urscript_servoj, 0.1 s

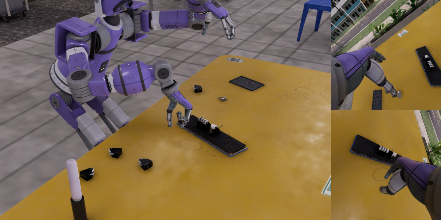R joints 110 50 -70 94 75 -79 -8, 579 -229 92, -8 -33 -94, 68 68 -29, 17, tips 15 24 125, 15 70 125, 6 43 74, -10 41 66. L joints 124 25 -45 95 56 -115 49, 572 108 342, 0 0 -100, -100 0 0, 96, tips 15 12 123, 21 -106 124, 4 -106 125, -13 -107 122. Torso joints 305. Base. Camera 1310 -1400 905, -49 73 -48, 84 54 -3
servoj([1.9218, 0.8723, -1.2275, 1.6364, 1.3082, -1.3733, -0.1419]) # right
rq_move(210) # right
set_thumb([0.015, 0.024, 0.125]) # right
set_index([0.015, 0.070, 0.125]) # right
set_middle([0.006, 0.043, 0.074]) # right
set_ring([-0.010, 0.041, 0.066]) # right
servoj([2.1716, 0.4432, -0.7899, 1.6622, 0.9792, -2.0139, 0.8500]) # left
rq_move(0) # left
set_thumb([0.015, 0.012, 0.123]) # left
set_index([0.021, -0.106, 0.124]) # left
set_middle([0.004, -0.106, 0.125]) # left
set_ring([-0.013, -0.107, 0.122]) # left
set_torso([0.305])
set_base([0.000, 0.000, 0.0000])

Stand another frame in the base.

servoj([1.9186, 0.9734, -1.2636, 1.7845, 1.1530, -1.4428, 0.0186]) # right
set_thumb([0.015, 0.025, 0.125]) # right
set_index([0.015, 0.070, 0.126]) # right
